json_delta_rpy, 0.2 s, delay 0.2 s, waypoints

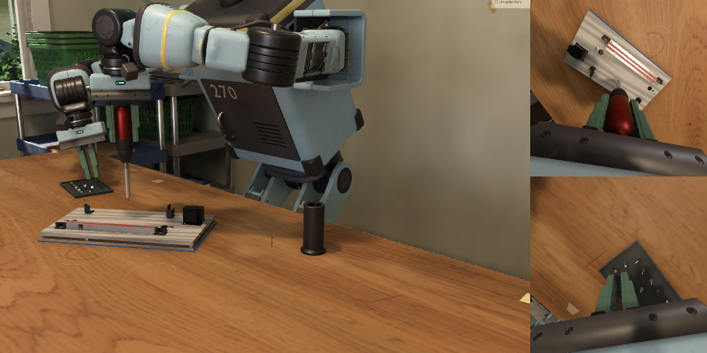R 429 -197 48, -5 25 -97, 77 -61 -20, 10. L 515 97 195, 0 -1 -100, 84 -55 1, 33. Base. Camera 1118 1070 409, -69 -67 -26, -69 72 0

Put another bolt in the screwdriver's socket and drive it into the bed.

{"right": {"position": {"x": -15.8, "y": -26.5, "z": -7.3}, "rotation": {"roll": -17.0, "pitch": 0.4, "yaw": -11.3}}, "left": {"position": {"x": 10.2, "y": 63.9, "z": -19.1}, "rotation": {"roll": 0.1, "pitch": 0.2, "yaw": -11.4}, "grip": 0.21}, "base": {"forward": -0.1, "left": 0.5, "turn_left": 0.0}}
